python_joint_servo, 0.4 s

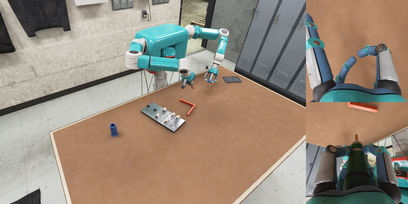R joints 89 63 -80 95 -46 66 59, 459 -142 250, -17 58 -79, -92 20 35, 27, tips 0 -22 122, 22 0 122, 0 19 123, -19 0 122. L joints 59 70 -76 118 -94 40 -94, 413 187 77, 14 -54 -83, -87 -46 15, 9, tips 0 11 111, 95 0 110, 0 -12 111, -91 0 113. Torso joints 415. Base. Camera 1071 -954 895, -60 48 -65, 63 78 0
right.servo_j([1.555, 1.091, -1.401, 1.655, -0.806, 1.145, 1.034])
right.gripper.move(0.027)
right.move_thumb(0.000, -0.022, 0.122)
right.move_index(0.022, 0.000, 0.122)
right.move_middle(0.000, 0.019, 0.123)
right.move_ring(-0.019, 0.000, 0.122)
left.servo_j([1.038, 1.222, -1.322, 2.057, -1.634, 0.700, -1.636])
left.gripper.move(0.009)
left.move_thumb(0.000, 0.011, 0.111)
left.move_index(0.095, 0.000, 0.110)
left.move_middle(0.000, -0.012, 0.111)
left.move_ring(-0.091, 0.000, 0.113)
torso.move(0.415)
base.move(0.000, 0.000, 0.000)

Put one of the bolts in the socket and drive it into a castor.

right.servo_j([1.544, 1.240, -1.389, 1.749, -0.967, 1.267, 0.676])
right.gripper.move(0.013)
right.move_thumb(0.001, 0.009, 0.101)
right.move_index(-0.022, 0.000, 0.082)
right.move_middle(0.005, -0.023, 0.087)
right.move_ring(0.020, 0.000, 0.089)
left.servo_j([1.059, 1.325, -1.349, 1.913, -1.468, 0.832, -1.153])
left.gripper.move(0.010)
left.move_index(0.096, 0.000, 0.109)
left.move_middle(0.000, -0.011, 0.111)
left.move_ring(-0.094, 0.000, 0.110)
torso.move(0.416)
